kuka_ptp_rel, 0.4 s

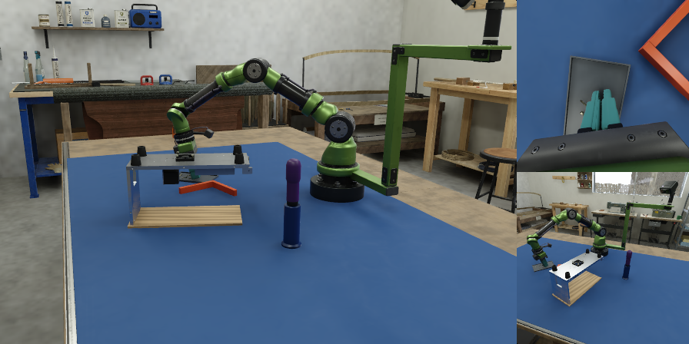R joints 37 53 0 71 -28 83 -39, 379 -308 19, -22 9 -97, 34 94 0, 6. Camera 768 1223 473, -36 -89 -27, -93 38 1

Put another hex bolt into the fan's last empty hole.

PTP_REL {A1 -0.15, A2 -0.91, A3 -0.08, A4 0.01, A5 -0.32, A6 1.14, A7 -0.43}
GRIP(3.3)
